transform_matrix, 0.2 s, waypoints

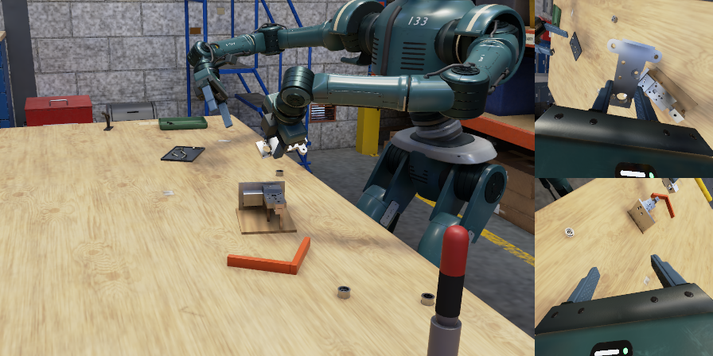R 451 -297 927, 11 73 -68, 69 43 58, 90. L 503 26 927, -20 -66 -72, -1 74 -67, 37. Base. Camera 1233 1078 1267, -53 -79 -31, -83 56 1
right matrix: -0.711 0.694 0.110 0.451 0.535 0.432 0.726 -0.297 0.456 0.575 -0.679 0.927; gripper: 0.090
left matrix: -0.979 -0.011 -0.203 0.503 0.129 0.739 -0.661 0.026 0.157 -0.673 -0.723 0.927; gripper: 0.037
base: 0.000 0.000 0.000

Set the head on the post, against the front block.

right matrix: -0.667 0.738 0.106 0.453 0.631 0.483 0.607 -0.347 0.396 0.472 -0.788 0.909
left matrix: -0.977 0.102 -0.185 0.510 0.186 0.829 -0.527 0.026 0.099 -0.550 -0.829 0.914; gripper: 0.000
